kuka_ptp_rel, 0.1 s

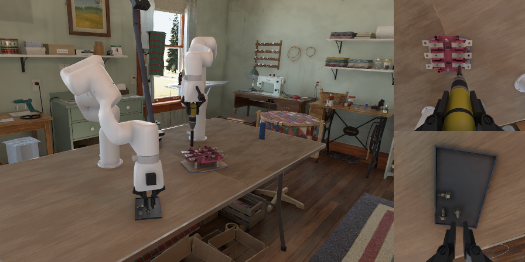R joints 120 -34 -133 115 -39 42 -141, 577 -473 818, 8 -4 -100, 46 89 0, 12. L joints 37 -8 13 115 2 74 27, 333 -10 1050, -1 1 -100, -38 -92 -1, 35. Camera 1310 -1024 1345, -66 70 -28, 72 69 3

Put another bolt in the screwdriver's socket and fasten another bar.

L: PTP_REL {A1 -0.05, A2 0.15, A3 -0.03, A4 0.18, A5 -0.04, A6 -0.32, A7 -0.07}
L: GRIP(20.2)
